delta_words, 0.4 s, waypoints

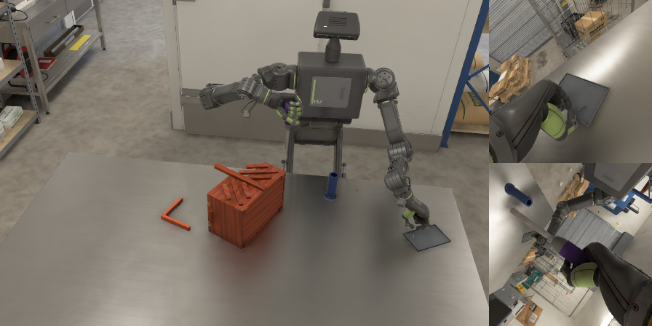R 210 920 1478, 58 24 -78, 75 20 63, 0, tips 35 61 104, 19 35 71, 6 34 71, -9 31 66, -22 38 54. L 663 1309 1340, -1 99 -11, -98 1 19, 0, tips 17 -36 107, 19 -58 108, 6 -44 74, -10 -40 66, -21 -39 60. Base. Camera 2090, 1 60 80, 100 -1 0

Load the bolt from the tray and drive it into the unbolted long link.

R right 0 tipaway 0t499502499i502511485m500508486r499511484l501501501 L left 1 down 5 near 8 tipright 1t500500500i500501500m500500500r500500499l501500500 B500500500
